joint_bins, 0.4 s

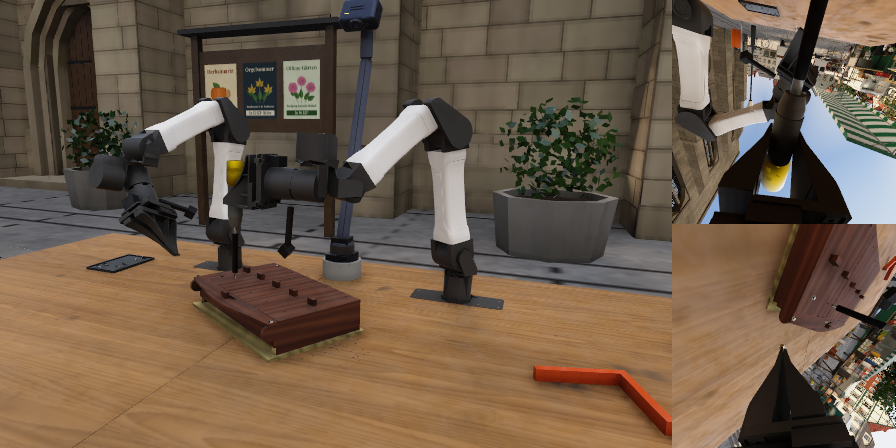R joints -14 -7 120 53 48 -13, 324 -258 114, 34 60 -73, -18 80 58, 2. L joints 40 8 119 -40 35 1, 328 -102 231, -8 -100 3, 100 -8 3, 29. Camera 1119 433 368, -91 -37 -19, -38 93 1

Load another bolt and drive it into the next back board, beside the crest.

171 176 99 130 101 173 0 128 128 128 128 128 128 83
